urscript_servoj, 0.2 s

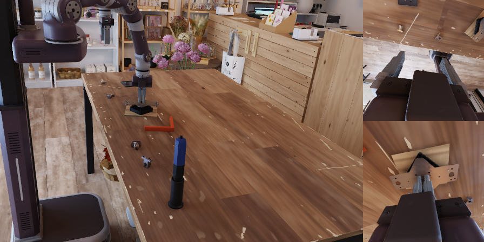R joints -35 73 18 67 1 22 142, 422 72 824, -1 0 -100, -96 30 1, 7. L joints 41 18 27 113 0 22 -41, 303 400 1053, -1 -1 -100, 1 -100 1, 94. Torso joints 855. Base. Camera -9 -1469 1426, 36 84 -40, 93 -36 7
servoj([-0.6179, 1.2747, 0.3174, 1.1647, 0.0247, 0.3847, 2.4705]) # right
rq_move(235) # right
servoj([0.7215, 0.3211, 0.4707, 1.9718, -0.0037, 0.3773, -0.7181]) # left
rq_move(0) # left
set_torso([0.855])
set_base([0.000, 0.000, 0.0000])

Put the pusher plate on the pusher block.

servoj([-0.6149, 1.2863, 0.3171, 1.1570, 0.0243, 0.3826, 2.4768]) # right
rq_move(255) # right
servoj([0.7157, 0.3205, 0.4710, 1.9725, -0.0251, 0.3759, -0.6930]) # left
set_base([0.000, 0.000, 0.0001])
